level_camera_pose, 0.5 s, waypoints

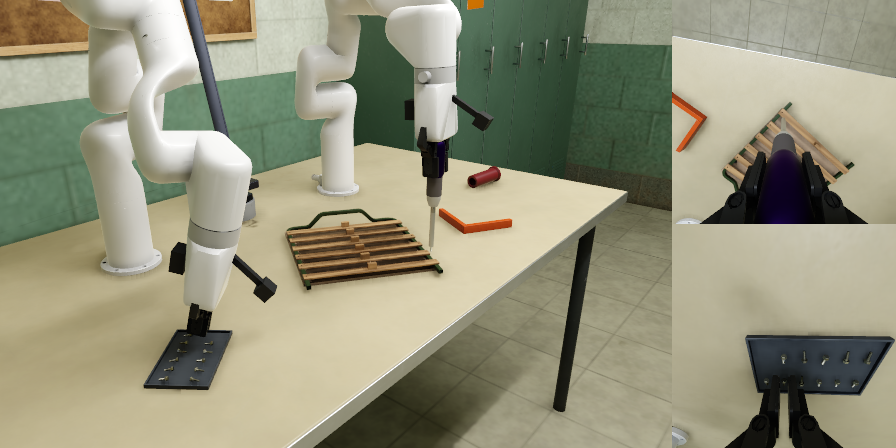R -226 458 758, -25 97 5, -7 3 -100, 8. L 186 282 1028, 4 100 -4, -55 -1 -84, 36. Camera 512, -1 37 93, 100 2 0
R444615440475597505493503400008 L546571507504600496445499416036

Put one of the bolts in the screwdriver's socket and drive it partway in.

R444615440475597505493503400009 L548573507505600496446499416000
